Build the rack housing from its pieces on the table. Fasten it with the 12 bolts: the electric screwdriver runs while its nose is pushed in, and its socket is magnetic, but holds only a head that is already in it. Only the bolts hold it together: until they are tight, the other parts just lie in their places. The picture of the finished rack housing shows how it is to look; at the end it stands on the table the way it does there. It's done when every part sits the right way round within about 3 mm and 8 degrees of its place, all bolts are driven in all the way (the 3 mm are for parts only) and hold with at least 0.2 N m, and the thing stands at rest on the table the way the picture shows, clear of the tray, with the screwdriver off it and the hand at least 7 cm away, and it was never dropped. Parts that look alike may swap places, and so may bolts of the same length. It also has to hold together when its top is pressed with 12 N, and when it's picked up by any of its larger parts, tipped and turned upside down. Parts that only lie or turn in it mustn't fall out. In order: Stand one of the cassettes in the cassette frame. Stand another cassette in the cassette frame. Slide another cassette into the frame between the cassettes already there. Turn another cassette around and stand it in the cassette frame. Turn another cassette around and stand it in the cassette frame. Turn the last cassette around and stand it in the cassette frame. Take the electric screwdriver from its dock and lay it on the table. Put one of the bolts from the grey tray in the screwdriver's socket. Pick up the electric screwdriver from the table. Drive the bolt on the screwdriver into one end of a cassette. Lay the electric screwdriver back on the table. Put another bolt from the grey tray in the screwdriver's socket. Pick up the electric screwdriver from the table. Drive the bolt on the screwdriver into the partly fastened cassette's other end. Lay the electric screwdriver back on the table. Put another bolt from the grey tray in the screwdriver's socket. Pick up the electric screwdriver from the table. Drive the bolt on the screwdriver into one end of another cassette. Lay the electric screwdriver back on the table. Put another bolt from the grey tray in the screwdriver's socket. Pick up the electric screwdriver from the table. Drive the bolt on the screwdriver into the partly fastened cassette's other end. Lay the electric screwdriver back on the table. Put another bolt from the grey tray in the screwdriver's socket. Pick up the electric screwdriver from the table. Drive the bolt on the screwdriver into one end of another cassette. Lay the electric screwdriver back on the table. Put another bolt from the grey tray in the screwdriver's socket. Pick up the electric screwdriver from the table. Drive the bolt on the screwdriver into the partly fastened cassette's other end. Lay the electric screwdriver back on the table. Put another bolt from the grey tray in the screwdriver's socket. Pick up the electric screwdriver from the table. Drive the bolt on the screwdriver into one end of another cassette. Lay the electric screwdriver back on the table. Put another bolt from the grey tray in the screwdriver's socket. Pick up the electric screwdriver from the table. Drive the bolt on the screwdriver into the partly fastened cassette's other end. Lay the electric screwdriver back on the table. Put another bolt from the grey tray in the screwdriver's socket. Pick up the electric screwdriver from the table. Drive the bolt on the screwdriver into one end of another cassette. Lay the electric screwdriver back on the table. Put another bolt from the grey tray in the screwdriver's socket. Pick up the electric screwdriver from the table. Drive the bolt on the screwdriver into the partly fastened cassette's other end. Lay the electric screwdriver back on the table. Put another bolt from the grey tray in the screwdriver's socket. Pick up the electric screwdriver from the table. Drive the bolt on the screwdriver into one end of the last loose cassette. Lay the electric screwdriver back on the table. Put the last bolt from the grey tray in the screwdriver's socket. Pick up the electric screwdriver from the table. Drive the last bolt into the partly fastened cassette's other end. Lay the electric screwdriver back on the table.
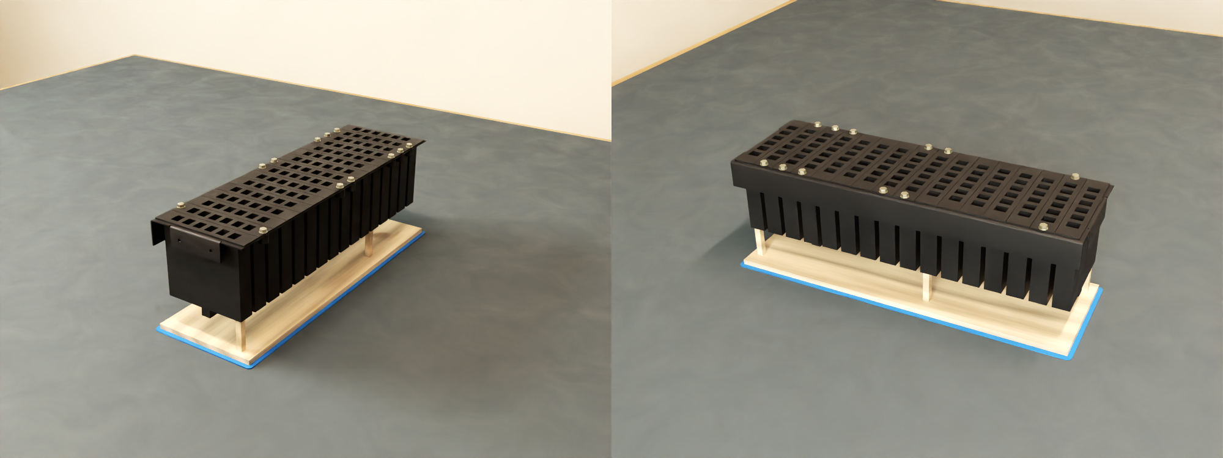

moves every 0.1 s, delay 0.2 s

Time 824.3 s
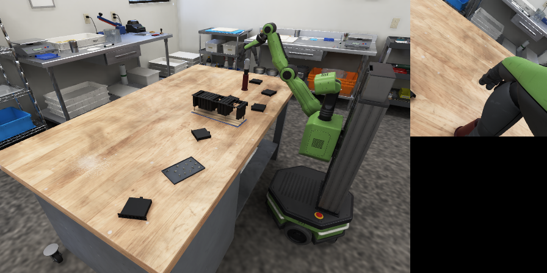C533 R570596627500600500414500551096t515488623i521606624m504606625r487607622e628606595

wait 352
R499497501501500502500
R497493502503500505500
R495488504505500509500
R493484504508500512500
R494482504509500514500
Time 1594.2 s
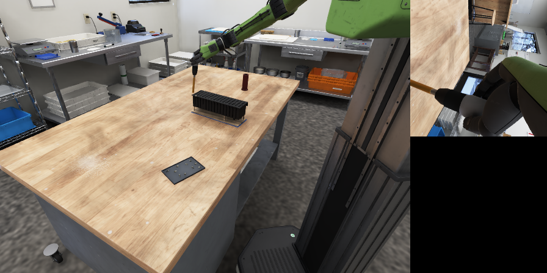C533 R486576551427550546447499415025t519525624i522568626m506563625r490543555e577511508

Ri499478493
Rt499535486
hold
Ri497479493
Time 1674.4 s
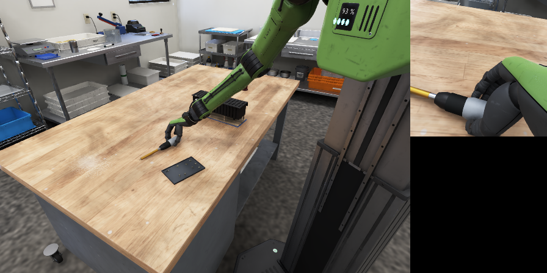C533 R460646469470591472431500572030t515523624i524568625m507568625r490541563e545553455

Rr500500497
Rt501513497i499492498m499494498
Rt502519495i499489497m499491497r500501497
Rt502520495
Ri499488497m500490497
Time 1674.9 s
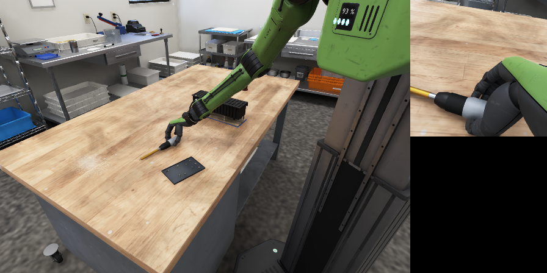C533 R460646469470591472431500573029t515524624i524569626m507568625r490541559e545553455

Rr500501499
hold
Rr500501499
hold
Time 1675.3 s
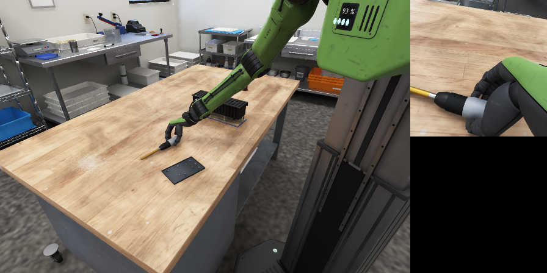C533 R461646469470591472431500573028t515525624i524569626m507567625r490542556e545553455

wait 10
Ri498488497
hold
hold
hold
hold
hold
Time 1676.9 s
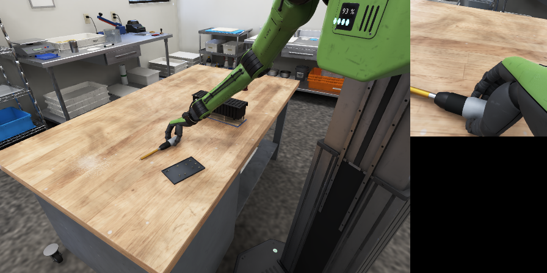C533 R460646469470591472431500573028t515525624i524569626m507567625r490543556e545553455

hold
hold
Rm499490496
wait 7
R500494500
R500486500
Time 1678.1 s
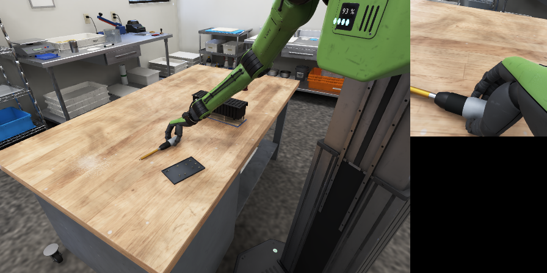C533 R460646469470591472431500572028t515525624i524569626m506567625r490543556e545553455

R497475501501498500500m500491497
R494467501501496501500
R487467502503490503500
R479474504505483506500
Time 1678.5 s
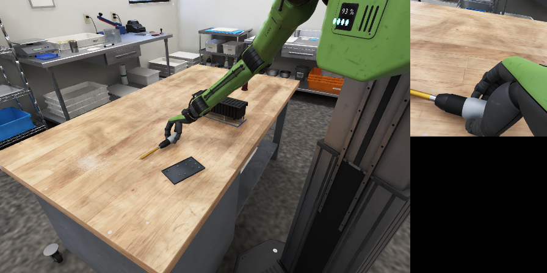C533 R460641469471591472430499572028t515524624i524568626m506567625r490543556e546549460

R475477506507479508500
R475476507508478509500
R477474508509479509500
R480473509509480509500
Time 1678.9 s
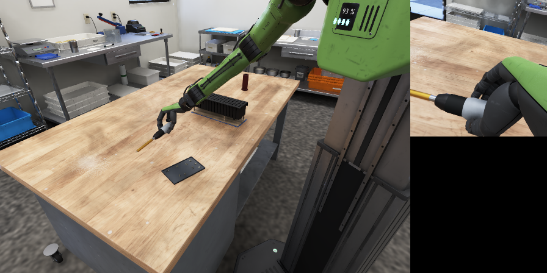C533 R452629471470591472417489554028t515524624i524568626m506567625r490543556e543541465

R481472507509480510500
R482472506510480511500
R483471506511481511500
R486470507511482512500
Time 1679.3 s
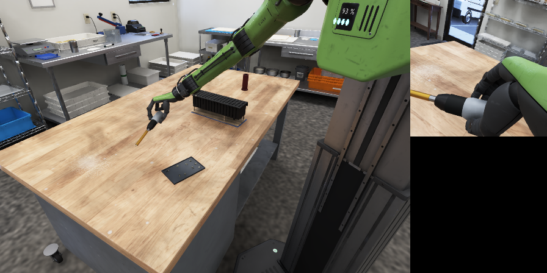C533 R443618475466591475407472523028t515524624i524568626m506567625r490543556e537537467

R487468507511482512500
R489467506511483512500
R491466507511483513500
R493466508511484514500i498490497
